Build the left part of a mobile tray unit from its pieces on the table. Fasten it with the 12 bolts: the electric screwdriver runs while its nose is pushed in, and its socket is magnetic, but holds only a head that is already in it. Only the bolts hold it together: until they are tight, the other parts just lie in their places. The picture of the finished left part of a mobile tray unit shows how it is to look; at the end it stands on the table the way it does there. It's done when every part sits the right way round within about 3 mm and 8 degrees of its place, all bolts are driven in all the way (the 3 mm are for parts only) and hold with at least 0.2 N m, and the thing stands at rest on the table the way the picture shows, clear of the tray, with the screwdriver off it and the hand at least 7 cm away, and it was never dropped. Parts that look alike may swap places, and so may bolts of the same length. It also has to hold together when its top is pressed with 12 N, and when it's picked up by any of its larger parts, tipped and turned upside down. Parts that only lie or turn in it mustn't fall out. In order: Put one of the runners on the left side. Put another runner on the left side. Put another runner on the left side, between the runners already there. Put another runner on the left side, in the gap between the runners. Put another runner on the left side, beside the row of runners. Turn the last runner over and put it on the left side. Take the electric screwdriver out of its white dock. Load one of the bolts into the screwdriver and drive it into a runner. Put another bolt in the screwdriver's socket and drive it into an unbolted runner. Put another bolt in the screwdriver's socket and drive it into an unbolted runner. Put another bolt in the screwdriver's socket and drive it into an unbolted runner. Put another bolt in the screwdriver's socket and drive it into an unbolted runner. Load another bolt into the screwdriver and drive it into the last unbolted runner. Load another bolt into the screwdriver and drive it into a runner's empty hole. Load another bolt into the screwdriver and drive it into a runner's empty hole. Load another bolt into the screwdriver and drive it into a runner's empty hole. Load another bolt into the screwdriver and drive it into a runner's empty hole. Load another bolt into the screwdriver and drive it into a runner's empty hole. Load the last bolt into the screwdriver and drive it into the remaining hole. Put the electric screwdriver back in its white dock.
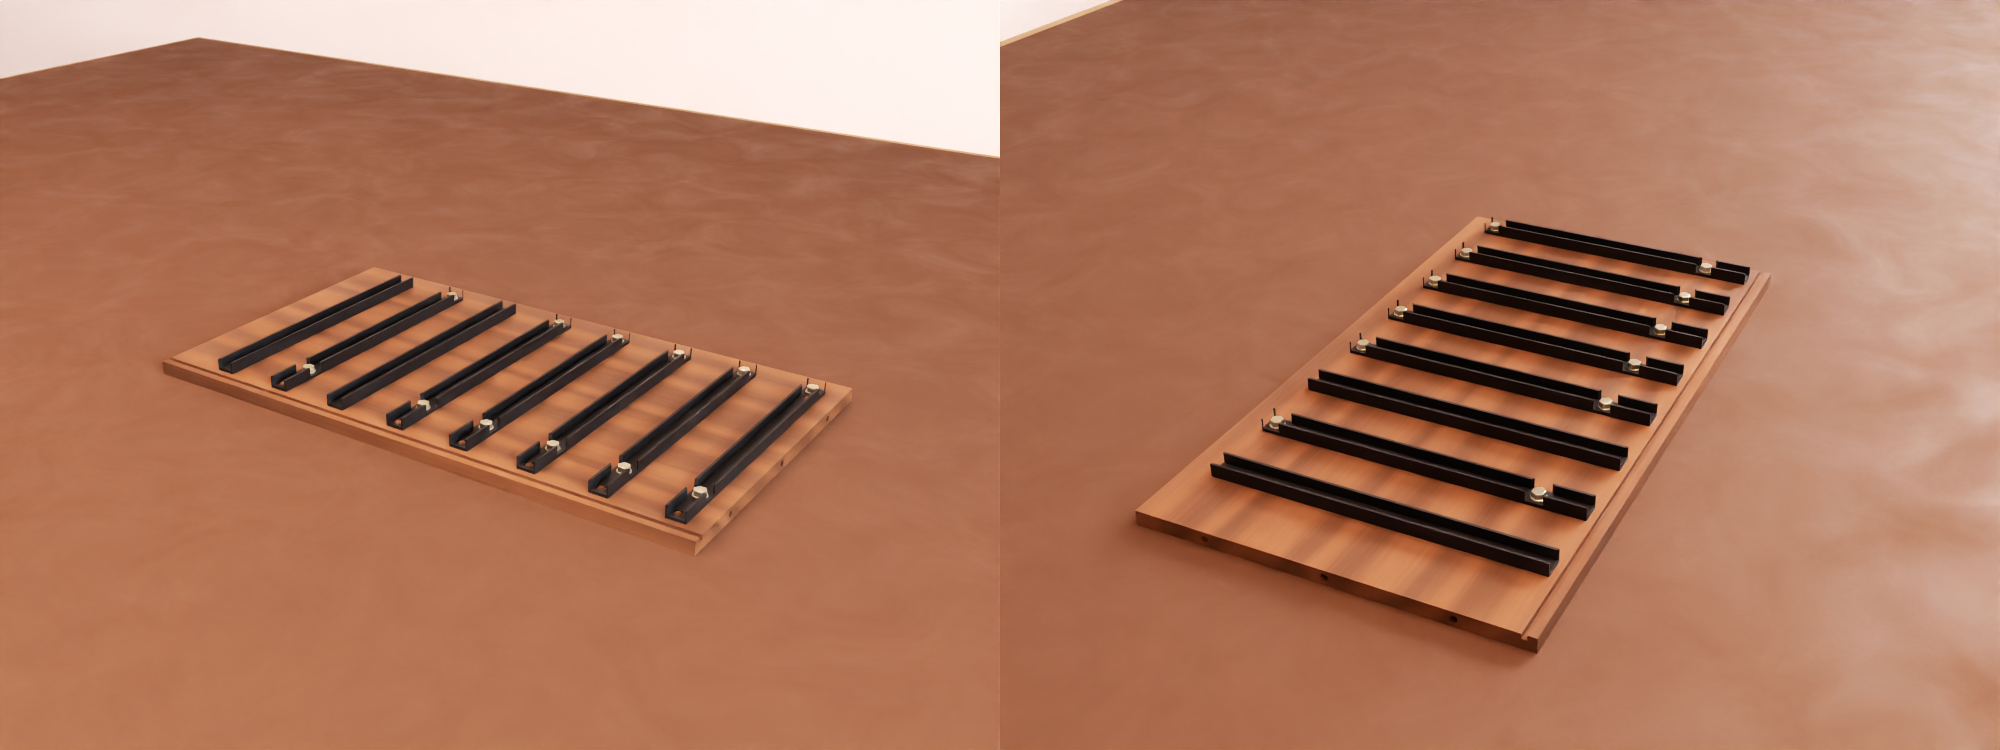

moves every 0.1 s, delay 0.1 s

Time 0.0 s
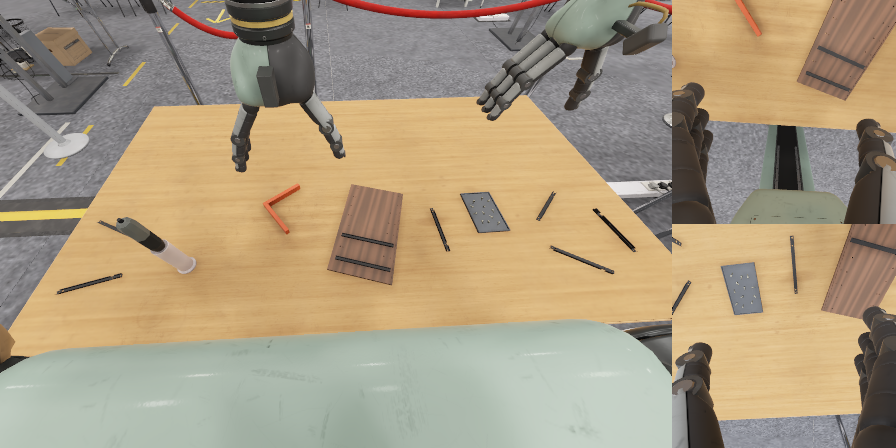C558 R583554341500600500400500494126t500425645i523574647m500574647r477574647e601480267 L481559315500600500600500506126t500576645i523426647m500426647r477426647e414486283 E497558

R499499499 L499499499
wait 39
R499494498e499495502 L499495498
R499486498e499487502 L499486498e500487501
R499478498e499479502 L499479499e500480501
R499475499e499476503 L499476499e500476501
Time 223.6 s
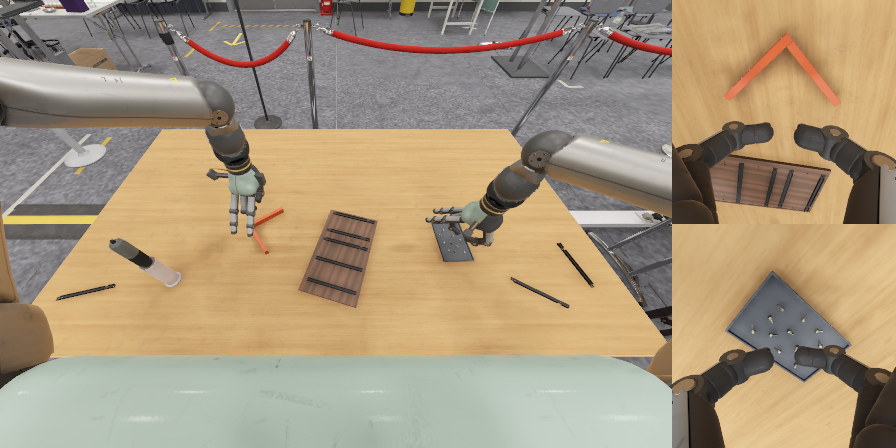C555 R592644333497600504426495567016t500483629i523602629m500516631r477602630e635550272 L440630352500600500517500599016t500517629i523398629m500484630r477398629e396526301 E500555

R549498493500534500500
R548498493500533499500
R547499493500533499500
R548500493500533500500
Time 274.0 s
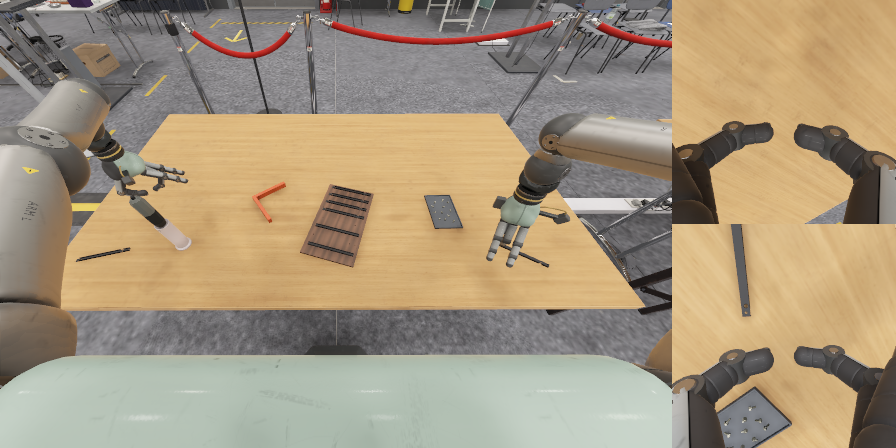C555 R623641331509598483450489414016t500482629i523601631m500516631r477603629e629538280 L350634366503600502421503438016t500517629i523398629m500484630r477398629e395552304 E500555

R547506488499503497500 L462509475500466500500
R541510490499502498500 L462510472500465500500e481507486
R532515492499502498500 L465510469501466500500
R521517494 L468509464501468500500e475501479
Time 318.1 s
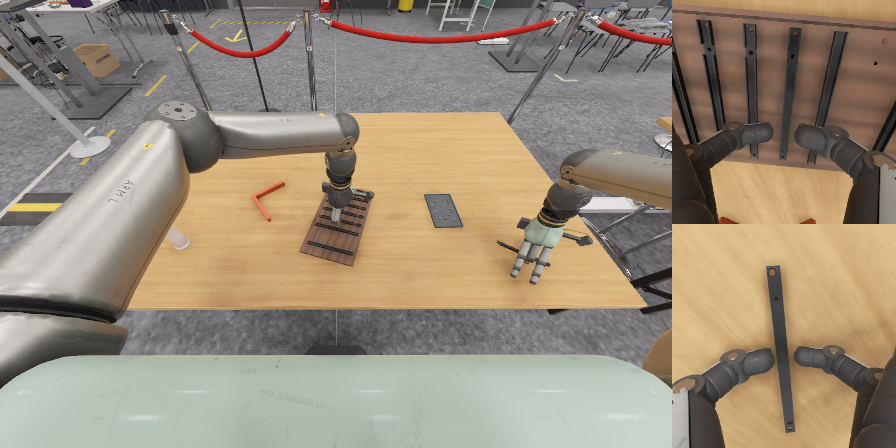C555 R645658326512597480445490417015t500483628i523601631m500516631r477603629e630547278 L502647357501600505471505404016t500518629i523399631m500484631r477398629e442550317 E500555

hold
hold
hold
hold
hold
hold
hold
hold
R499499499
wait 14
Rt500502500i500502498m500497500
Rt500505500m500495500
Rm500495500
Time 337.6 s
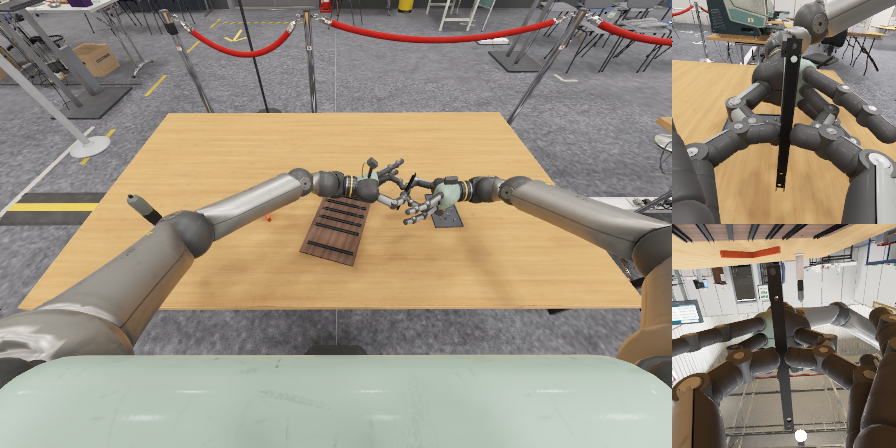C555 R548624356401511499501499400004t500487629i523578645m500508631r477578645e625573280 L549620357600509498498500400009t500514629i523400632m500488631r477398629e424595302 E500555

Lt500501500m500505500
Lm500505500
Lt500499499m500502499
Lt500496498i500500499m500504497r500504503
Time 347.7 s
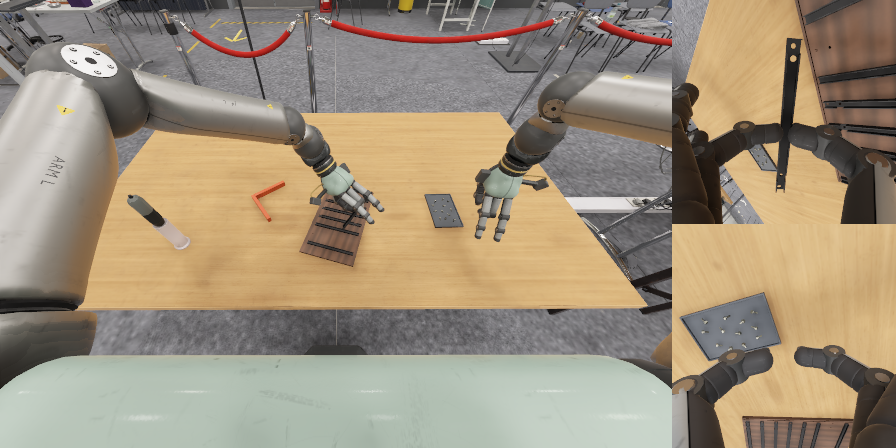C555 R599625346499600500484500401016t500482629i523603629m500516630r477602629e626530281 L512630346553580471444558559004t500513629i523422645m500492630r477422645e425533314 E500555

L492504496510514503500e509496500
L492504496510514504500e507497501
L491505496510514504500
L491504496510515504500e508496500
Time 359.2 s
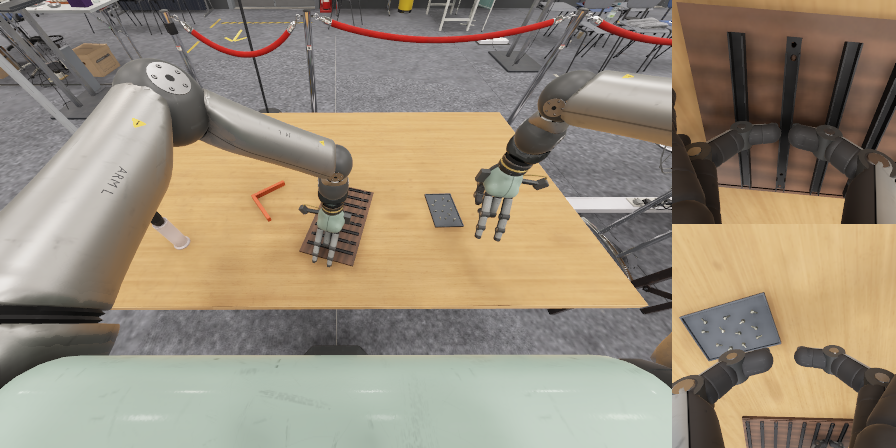C555 R599625346499600500484500401016t500482629i523603629m500516630r477602629e626530281 L495656339496600496529505596006t500513628i523408638m500489630r477408638e443537316 E500555

Lt500504501i500501500r500501500
Lt500502501i500498498m500499500r500498498
hold
Lt500500501
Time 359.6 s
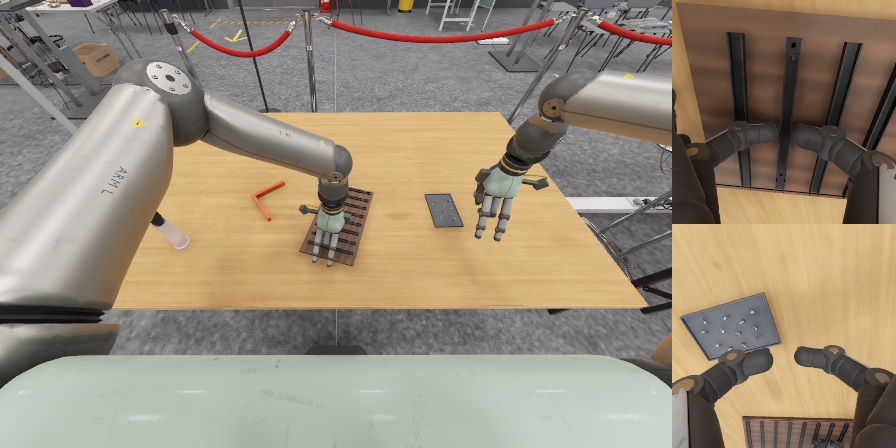C555 R599625346499600500484500401016t500482629i523603629m500516630r477602629e626530281 L495656339496600496529505596011t500516629i523408637m500487630r477408638e443537316 E500555

Lt500499500r500498499
L499498499
L499496499t500501500i500498499m500498500r500498499
L499490499t500502500i500495496m500497500r500496497
L499485499i500494495r500495495
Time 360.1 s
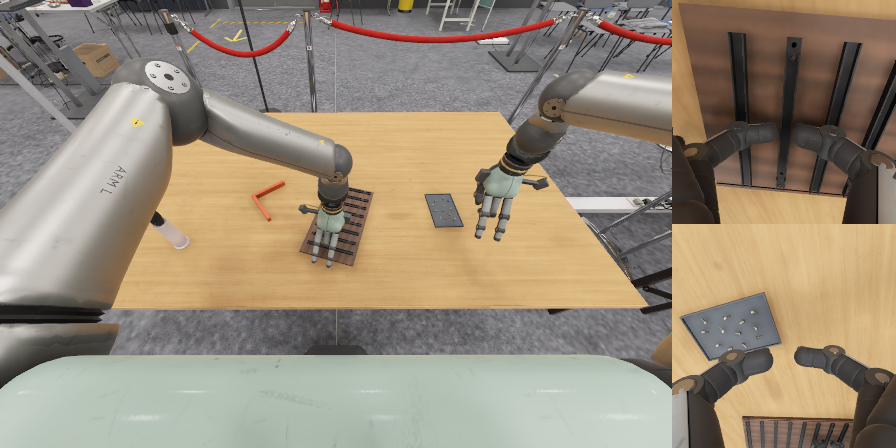C555 R599625346499600500484500401016t500482629i523603629m500516630r477602629e626530281 L495655339496600495529505596012t500516629i523405635m500487630r477405635e443537316 E500555

L499481499i500495496r500495496
L499482499i500496497
L500488499i500498498
Lr500496497
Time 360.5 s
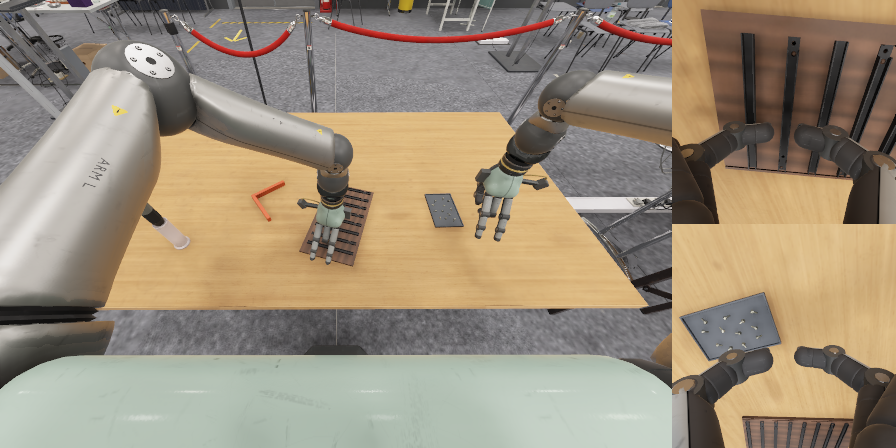C555 R599625346499600500484500401016t500482629i523603629m500516630r477602629e626530281 L495648339496600496529505596016t500517629i523398630m500484630r477401632e442532315 E500555

Li500499499
Li500496497
hold
Li500498498
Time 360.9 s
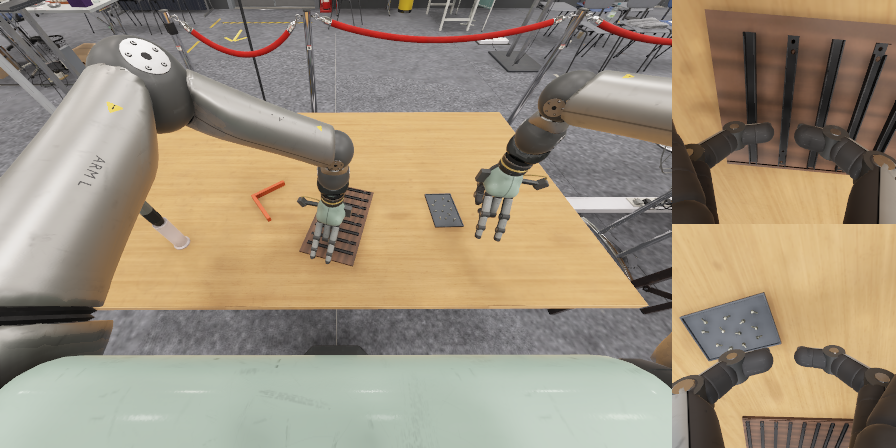C555 R599625346499600500484500401016t500482629i523603629m500516630r477602629e626530281 L495647339496600495529505596016t500518629i523399631m500484630r477398630e442532315 E500555

hold
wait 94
E506500
E526500
E552500
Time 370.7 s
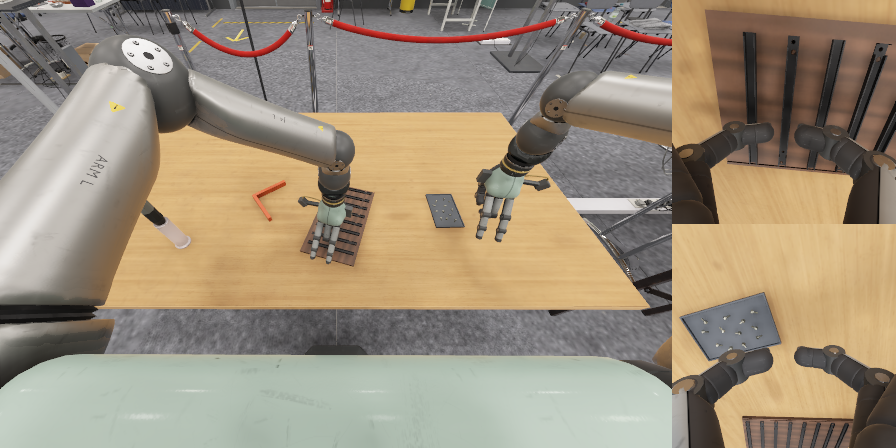C555 R601625344499600500482500402016t500482629i523603629m500516630r477602629e627530279 L496647339496600495530505595016t500518629i523397629m500484630r477397629e443532316 E501555

E573500
E572500
E552500
L498499499501500500500
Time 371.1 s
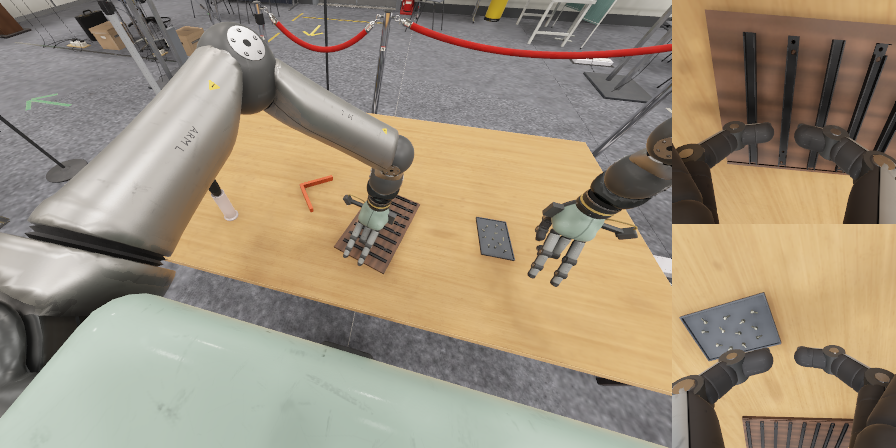C555 R629625312499600500456500410016t500482629i523603629m500516630r477602629e636530242 L527647336495600497555505583016t500518629i523397629m500484630r477397629e470532328 E517555

hold
hold
hold
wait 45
L499499501499499499500
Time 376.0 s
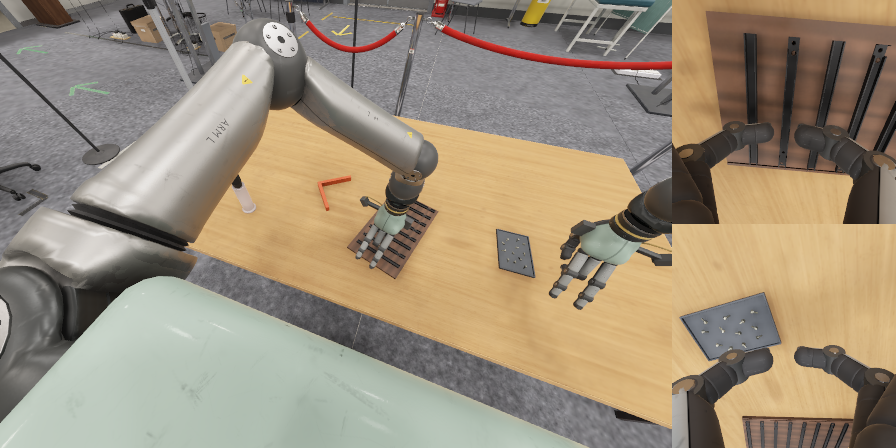C555 R635625304499600500450500413016t500482629i523603629m500516630r477602629e637530233 L534647334495600498560505580016t500518629i523397629m500484630r477397629e476532329 E520555

L497497503497497497500
L494493506493495493500
L490490510489491489500
L487487514485488485500
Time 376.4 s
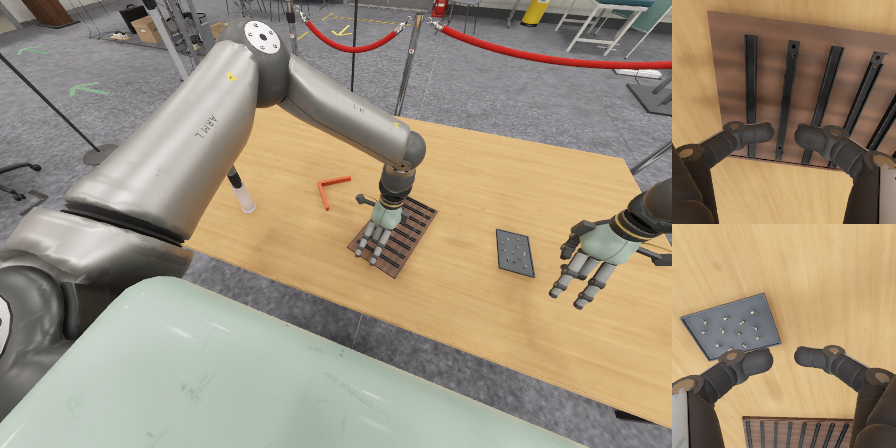C555 R634625304499600500450500413016t500482629i523603629m500516630r477602629e637530233 L533645336502600490556507583016t500518629i523397629m500484630r477397629e470532332 E520555

L486485518481485483500
L486485519478482482500
L485486518477481483500
L485485518476480484500
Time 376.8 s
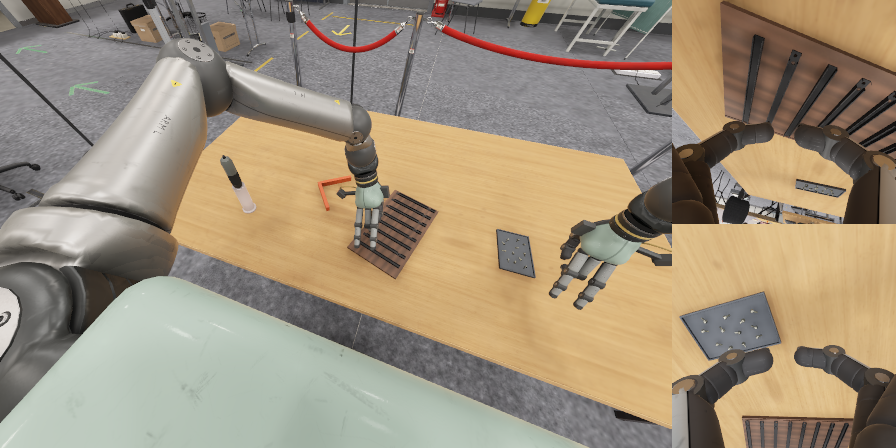C555 R635625303499600500450500413016t500482629i523603629m500516630r477602629e637530233 L528639343531589467538520590016t500518629i523397629m500484630r477397629e446538336 E520555

L486485517475480486500
L487486517474480487500
L488488516475480488500
L488490515474480489500
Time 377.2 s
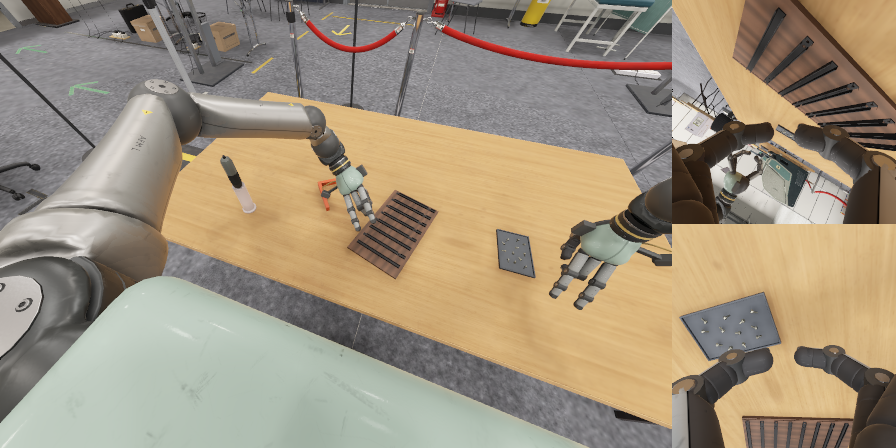C555 R635625303499600500450500413016t500482629i523603629m500516630r477602629e637530233 L524633349557567453520545587016t500518629i523397629m500484630r477397629e427551335 E520555

L489490514474481490500
L489490513473481491500
L489491513473481491500
L488492512472481491500
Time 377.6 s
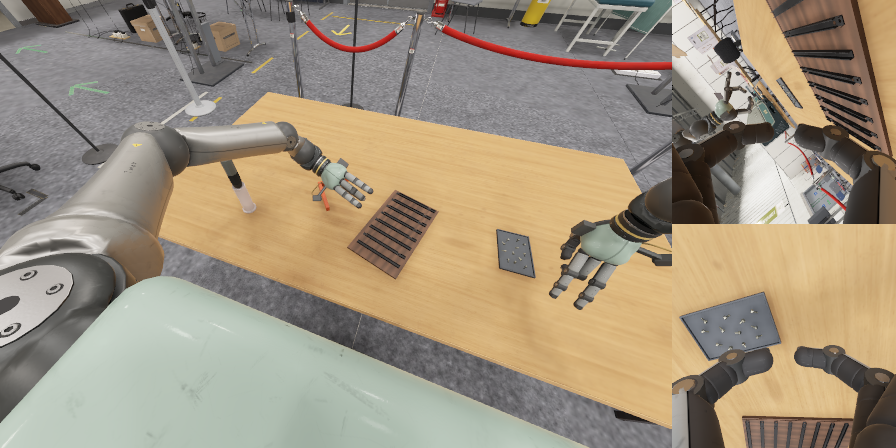C555 R635625303499600500450500413016t500482629i523603629m500516630r477602629e637530233 L519628357581535453504577563016t500518629i523397629m500484630r477397629e416566330 E520555

L489492512472481492500
L490492511472481492500
L490491511471481492500e481535472
L490492511470481492500
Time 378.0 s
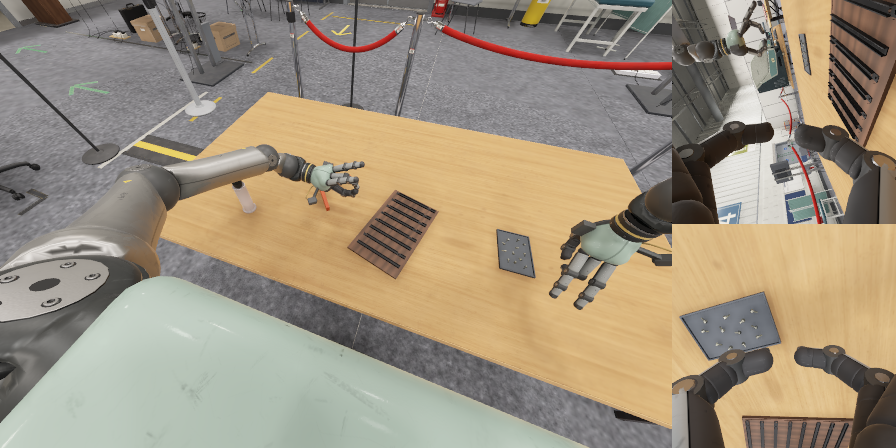C555 R635625303499600500450500413016t500482629i523603629m500516630r477602629e638530233 L515624363595508470501596526016t500518629i523397629m500484630r477397629e406582321 E520555

L491492510472482491500
L491494511471482491500
L491493512472482491500
L491492511472482490500
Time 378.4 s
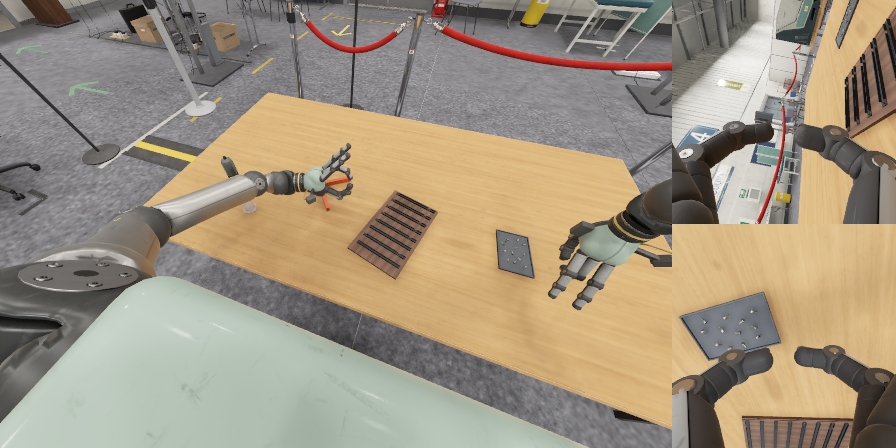C555 R635625303499600500450500413016t500482629i523603629m500516630r477602629e638530233 L511621369599489497511598485016t500518629i523397629m500484630r477397629e398596307 E520555

L491492511471481490500
L491493511472481489500
L491493511473481488500e500523467
L492493511474481488500
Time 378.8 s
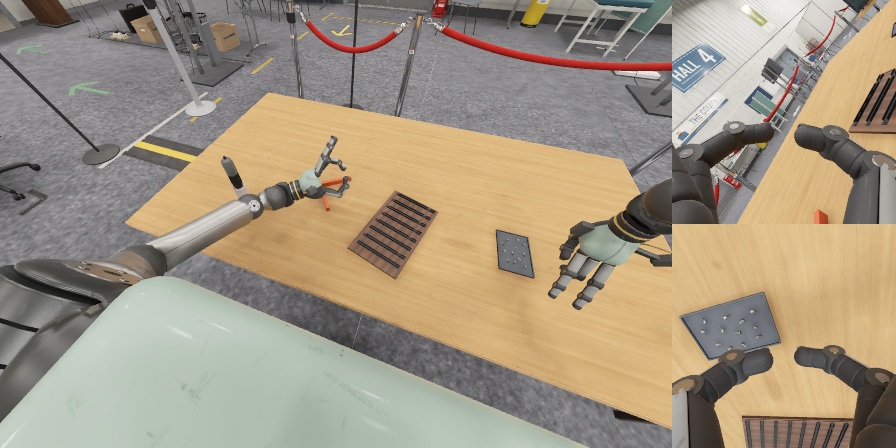C555 R635625304499600500450500413016t500482629i523603629m500516630r477602629e638530234 L506618375593480531533581452016t500518629i523397629m500484630r477397629e395608291 E520555

L492492511474481487500
L492492512475481487500
L492493513475480486500
L492493513477479485500
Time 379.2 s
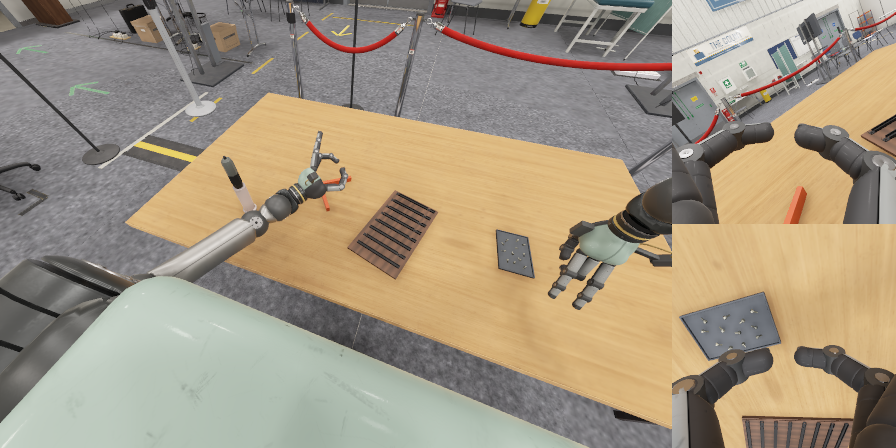C555 R635625304499600500450500413016t500482629i523603629m500516630r477602629e638530234 L502615382575482563562550440016t500518629i523397629m500484630r477397629e397617278 E520555

L493492513479478485500
L493492512480479485500
L494493511482481486500
L495494509486484489500e535516496
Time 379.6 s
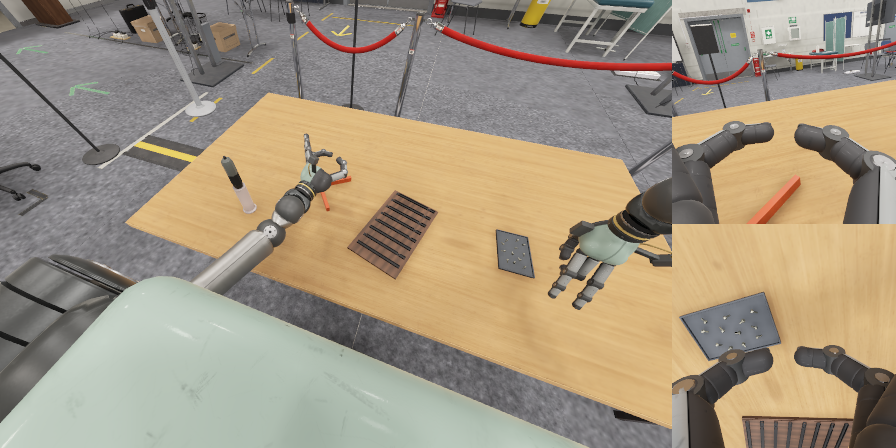C555 R635626304499600500450500413016t500482629i523603629m500516630r477602629e637530234 L498612388549492587587515453016t500518629i523397629m500484630r477397629e410627269 E520555

L496495506491488492500
L497497503495493495500
hold
hold
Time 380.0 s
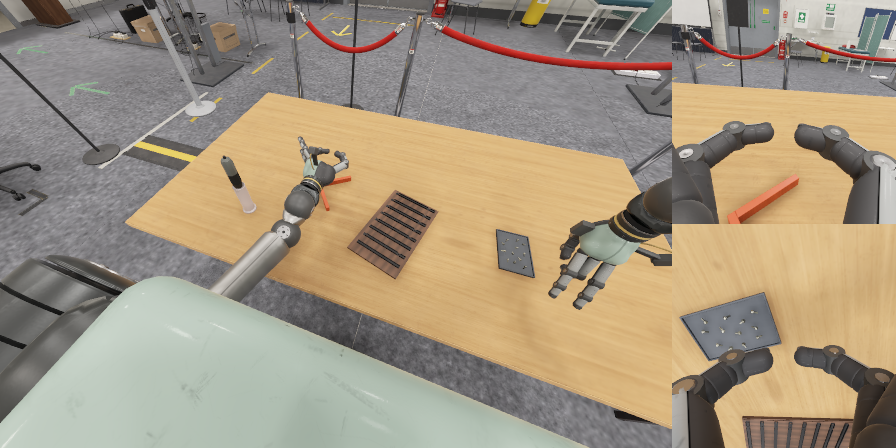C555 R635625304499600500450500413016t500482629i523603629m500516630r477602629e637530234 L496611391535499594594500465016t500518629i523397629m500484630r477397629e421632268 E520555

hold
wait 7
L498499496t500503500m500496500
L496498491t500507500m500493500
L491497482t500510500m500490500
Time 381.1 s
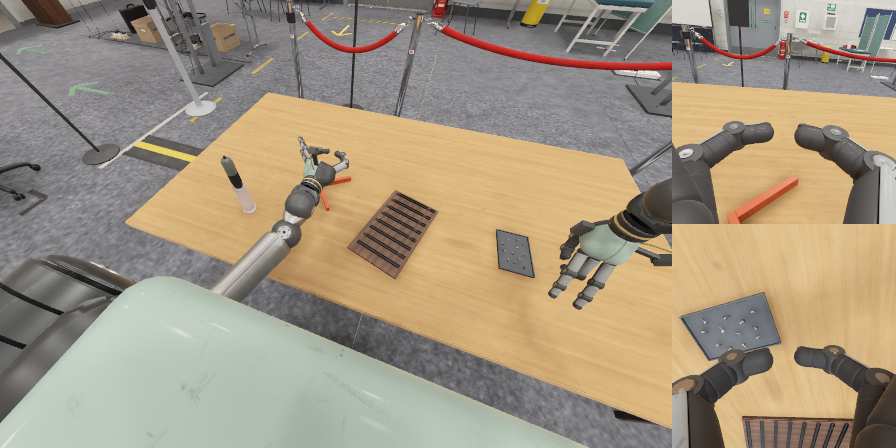C555 R635625304499600500450500413016t500482629i523603629m500516630r477602629e637530234 L496611390535499594594500465017t500518629i523397629m500484630r477397629e421632267 E520555

L485496473t500512500m500489500
L478496465500501500500t500512502m500488502
L471495461t500512507m500488507e463487468
L464495460500501500500t500512511m500491510
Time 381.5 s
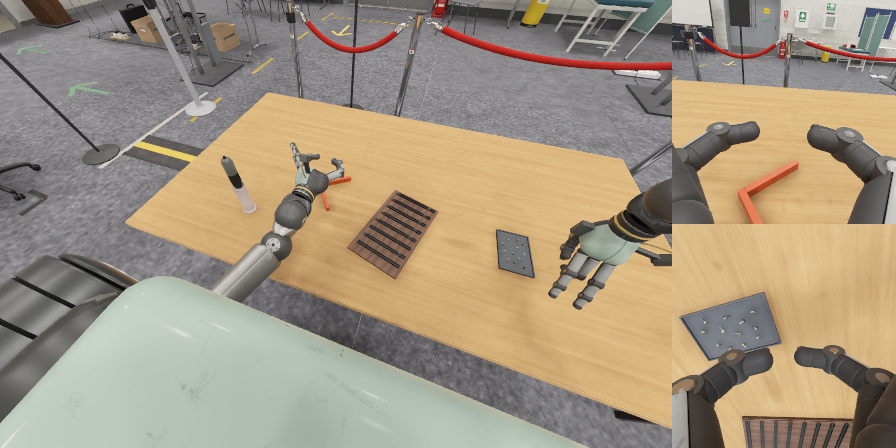C555 R635625304499600500450500413016t500482629i523603629m500516630r477602629e637530234 L490609380535500594594500465041t500530629i523397629m500471631r477397629e414631258 E520555

R499499500 L458495463500501500500t500512513m500489513
L456495468500501500500t500508510m500493509
L456497472501502499500m500496505
L453500475
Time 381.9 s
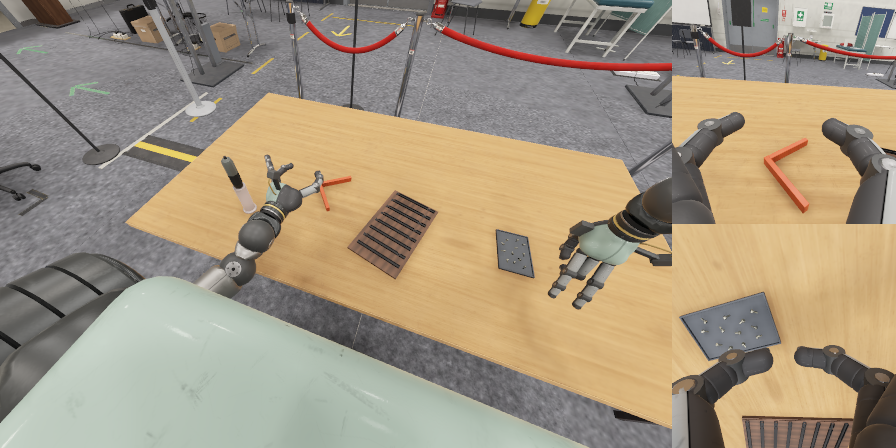C555 R635625304499600500450500413016t500482629i523603629m500516630r477602629e638530234 L473608364537500593593500463070t500544643i523397629m500457645r477397629e394620242 E520555

L450503478500501500500
L449504481500501500500
L448506484501501500500t500500499
L449508488501501500500e487465473
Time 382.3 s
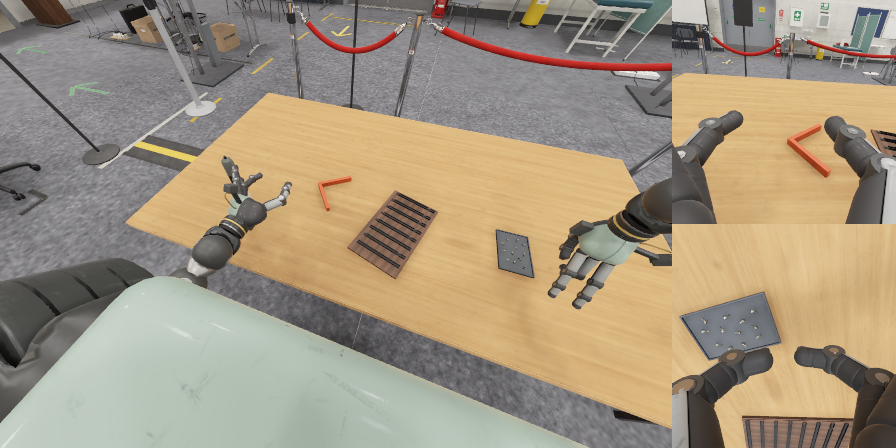C555 R635625304499600500450500413016t500482629i523603629m500516630r477602629e638530234 L452609354539500592592500461072t500546645i523397629m500456646r477397629e377599229 E520555

L449509492500501500500e502482468
L450510497500501500500e515501469
L449511502e519512477
L454511509500501500500e517519491
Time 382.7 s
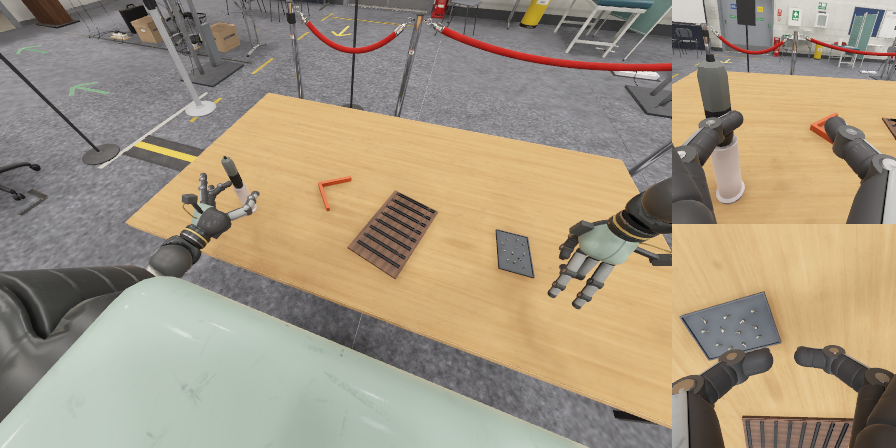C555 R635626304499600500450500413016t500482629i523603629m500516630r477602629e638530234 L431613350541500591591500459072t500546645i523397629m500456646r477397629e376590216 E520555

L464509516e513524505
L475506520e510524513
L488504520500500500500
L497501516
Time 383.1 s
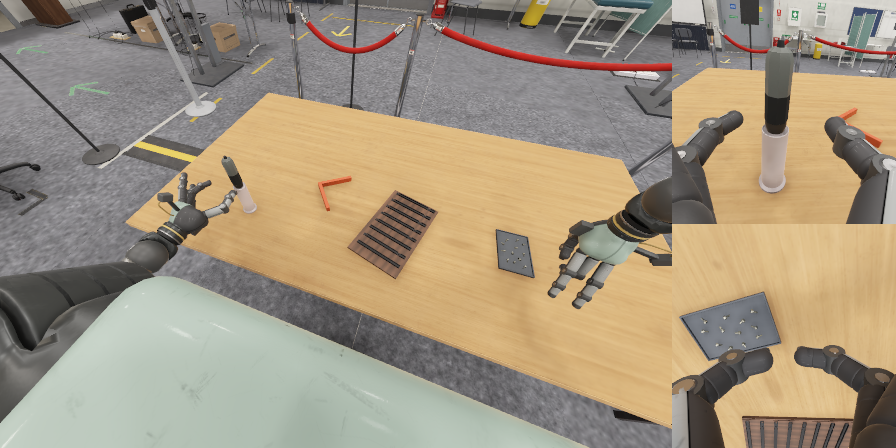C555 R635625304499600500450500413016t500482629i523603629m500516630r477602629e638530235 L415617357542500591591500458072t500546645i523397629m500456646r477397629e382599216 E520555

L502500511
L503499506
L501499502
L500499500
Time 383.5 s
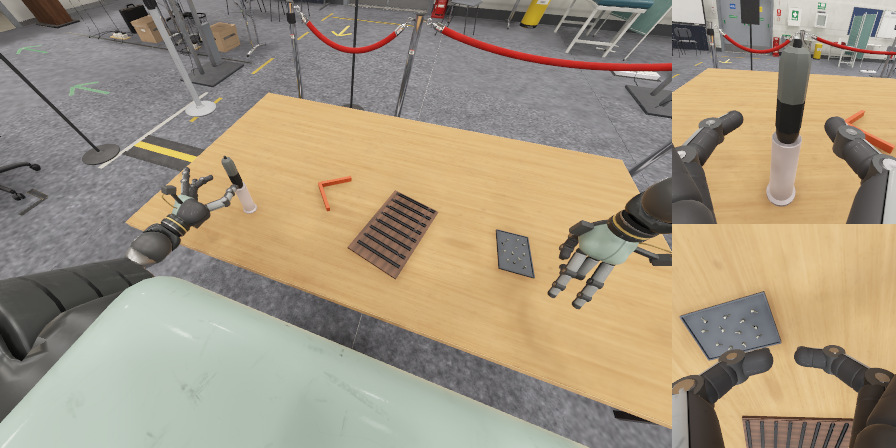C555 R635625304499600500450500413016t500482629i523603629m500516630r477602629e638530234 L414618362542500591591500458072t500546645i523397629m500456646r477397629e382601221 E520555

hold
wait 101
L501500503
L503500508
L507500515
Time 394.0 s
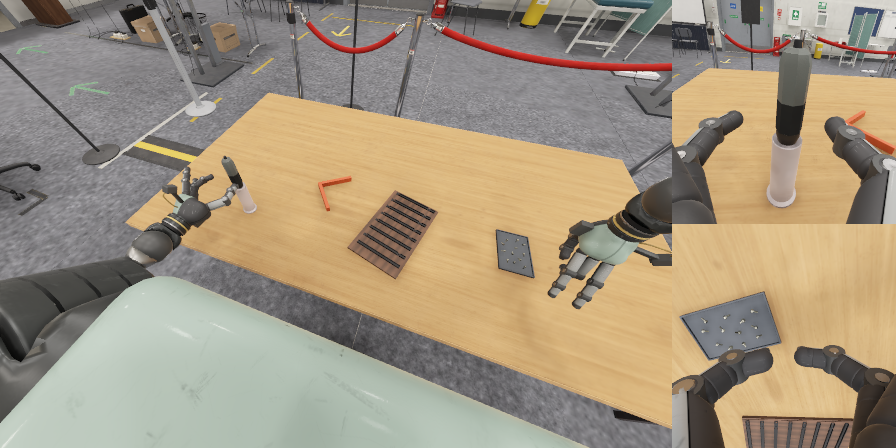C555 R635625304499600500450500413016t500482629i523603629m500516630r477602629e638530234 L415618363542500591591500458072t500546645i523397629m500456646r477397629e382602222 E520555

L510501521t500499500
L513501528t500496495m500504495
L515500532t500492490m500507490
L514500531t500490487m500509487
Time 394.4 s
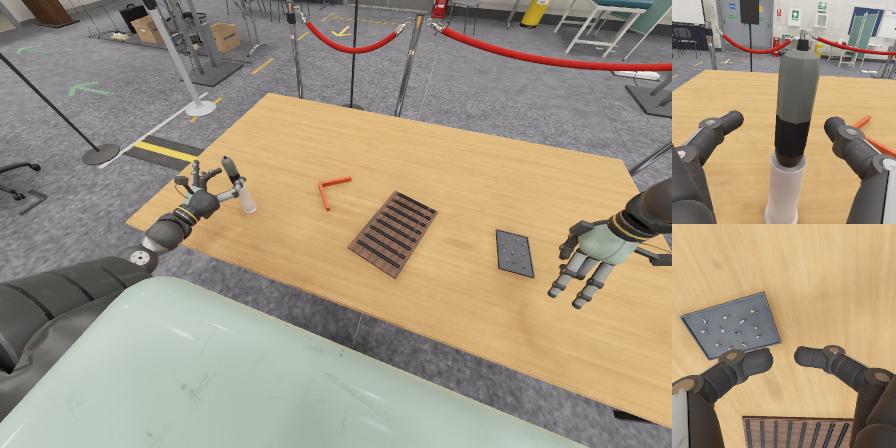C555 R635625304499600500450500413016t500482629i523603629m500516630r477602629e638530234 L419618372542500591591500458070t500545644i523397629m500458645r477397629e382606231 E520555

L512500527t500490488m500509489
L511499522t500492492
L510497517t500495496m500504497
L507497513t500497499m500503499
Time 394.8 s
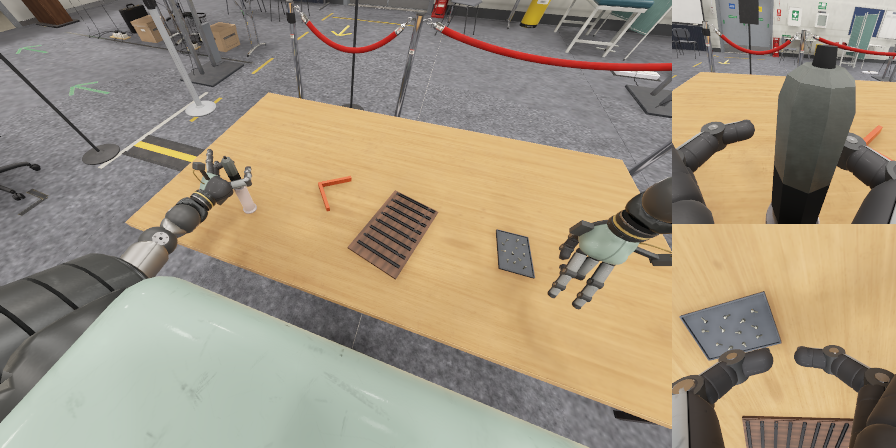C555 R635625304500600500450500413016t500482629i523603629m500516630r477602629e638530234 L424619385542500591591500458045t500532630i523397629m500469631r477397629e383610243 E520555

L505499510t500500505i500501501m500504499
L503500507i500505504m500513496r500504504
L502499504t500499500i500501500m500501500r500501500
Li500499499r500499499
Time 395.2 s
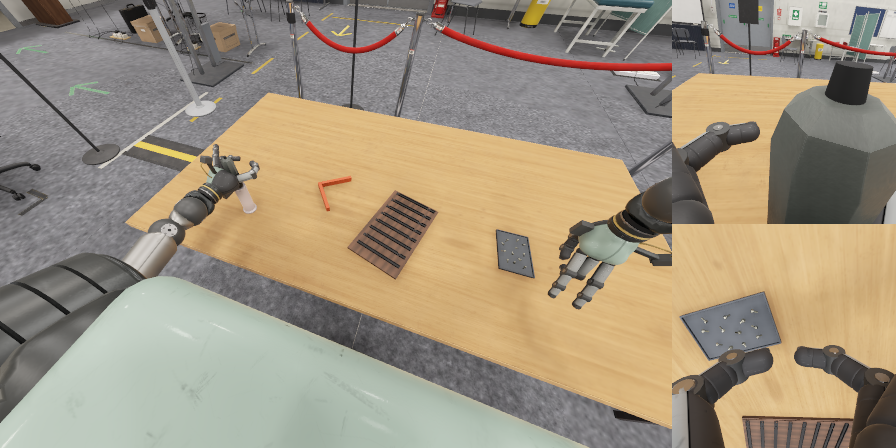C555 R635625304500600500450500413016t500482629i523603629m500516630r477602629e638530234 L427618390542500591591500458037t500530631i523398630m500475629r477398630e384612249 E520555

L500499500t500498496r500498498
hold
Lt500500499
hold
hold
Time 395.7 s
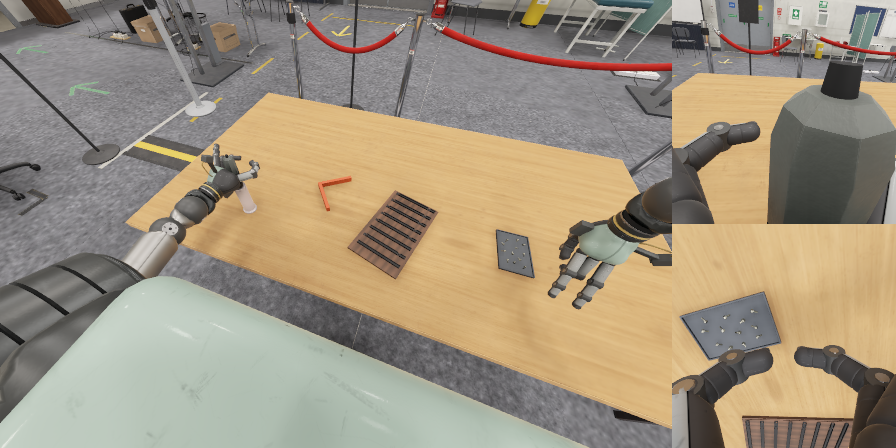C555 R635625304499600500450500413016t500482629i523603629m500516630r477602629e638530234 L427618390542500591591500458037t500528628i523397629m500473630r477398629e384612249 E520555

Lt500501501
Lt500499501i500512509m500509498r500514511
Lt500491504i500574524m500539480r500575524
Lt500480506i500625494m500553450r500626493
Lt500470505i500626432m500542424r500626431
L500499500t500474503i500563382m500506415r500563381
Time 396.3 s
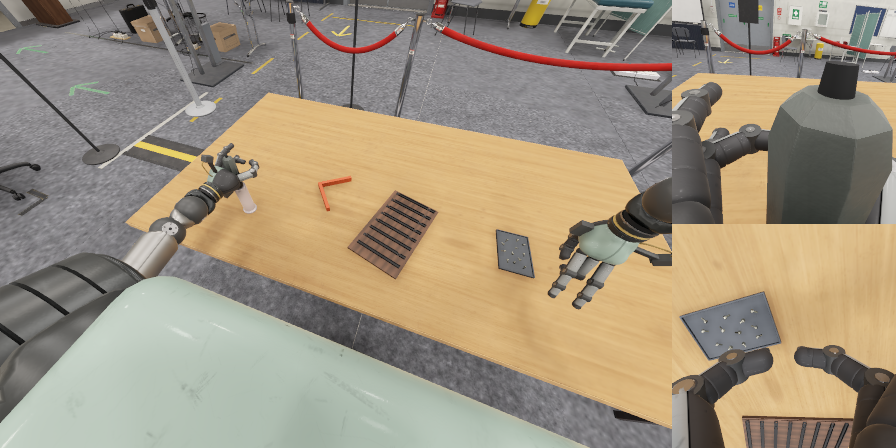C555 R635625304499600500450500413016t500482629i523603629m500516630r477602629e638530234 L427618390542500591591500458000t500521632i523465652m500508612r477467653e384612249 E520555

Lt500482501i500493392m500482433r500487389
Lt500486498
Lt500488497i500471469m500485439r500466467
Lt500487496i500467468m500490439r500463467
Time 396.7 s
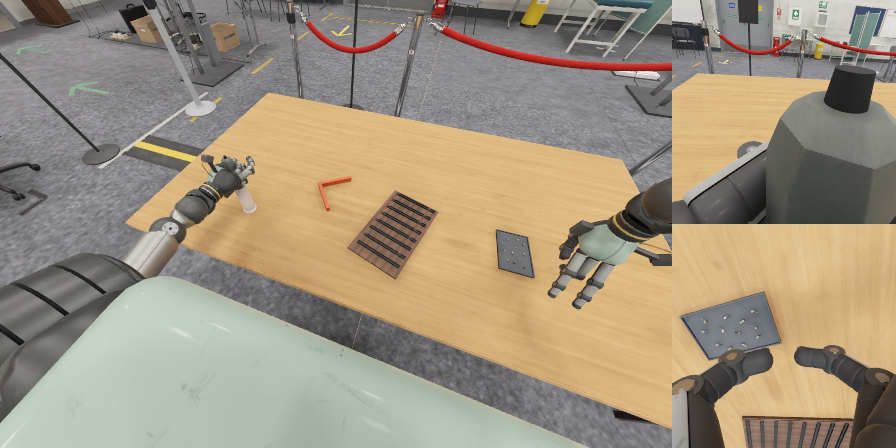C555 R635625304499600500450500413016t500482629i523603629m500516630r477602629e638530234 L427618390542500591591500458000t500507639i523534551m500520581r477534551e384612249 E520555

Lt500485496i500463468m500489441r500460467
Lt500483494i500460468m500488441r500457467
Lt500482494i500457468m500487441r500454468
L500498499t500481493i500456469m500490443r500452469
L500496499t500480492i500455470m500488441
L499494499t500479491m500490444
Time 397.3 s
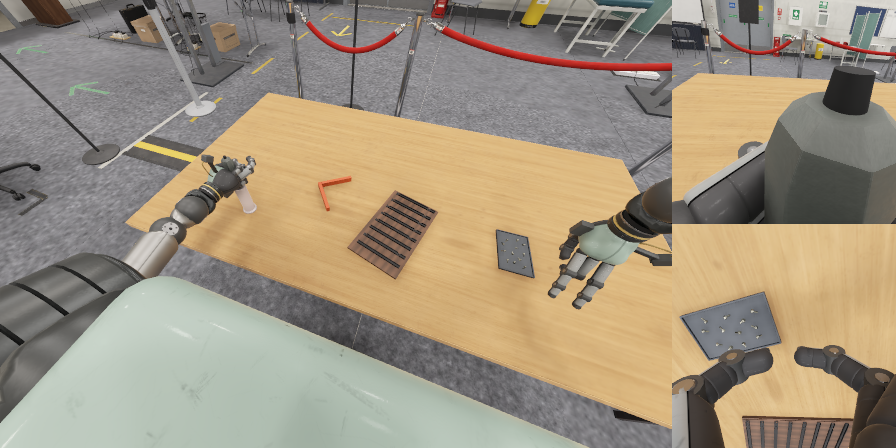C555 R635625304499600500450500413016t500482629i523603629m500516630r477602629e638530234 L427618390542500591591500458000t500506640i523533551m500519579r477533550e385612249 E520555

L499489499t500478491m500489443
L499483498t500478490m500492442e493493502
L500477498t500478490m500489443
L500472498t500477489m500492441
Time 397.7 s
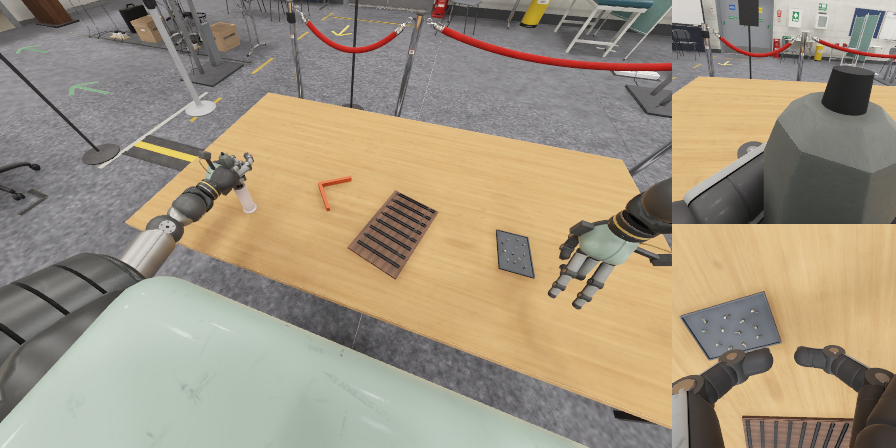C555 R635625304500600500450500413016t500482629i523603629m500516630r477602629e638530234 L427614390542499591591500458000t500503639i523533551m500518579r477533550e383611249 E520555

L500468498t500477489m500493443
L500464499m500490442
L501463500m500491444e489488508
L501462500m500489442
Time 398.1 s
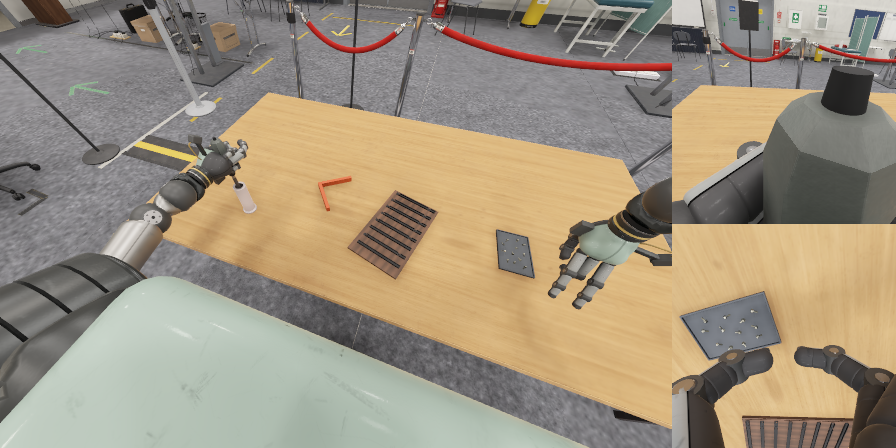C555 R635625304499600500450500413016t500482629i523603629m500516630r477602629e638530234 L427601390542499591591500458000t500501639i523533551m500518579r477533550e380608250 E520555

L500465499m500491444
L499469499499500500500m500492442
L499476499m500489442
L499483500m500490443e494492506
